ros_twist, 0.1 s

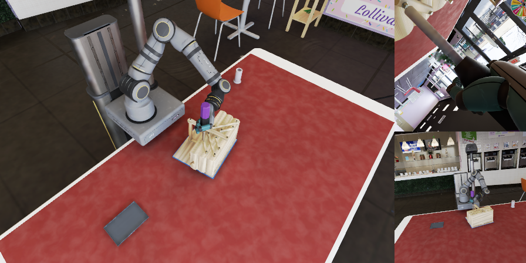R 389 9 266, -35 -93 -11, 94 -34 -9, 0, tips 31 55 85, 16 29 62, 4 28 61. Base. Camera 761 -390 946, -40 46 -79, 74 67 1

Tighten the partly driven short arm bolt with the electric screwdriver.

twist: {linear: {x: -0.003, y: -0.004, z: -0.013}, angular: {x: 0.00, y: 0.00, z: 0.00}}
gripper: {position: 0.000}
thumb: {thumb_x: 0.000, thumb_y: 0.000, thumb_z: 0.000}
index: {index_x: 0.000, index_y: 0.000, index_z: 0.000}
middle: {middle_x: 0.003, middle_y: 0.009, middle_z: -0.001}
cmd_vel: {linear: {x: 0.000, y: 0.000}, angular: {z: 0.00}}
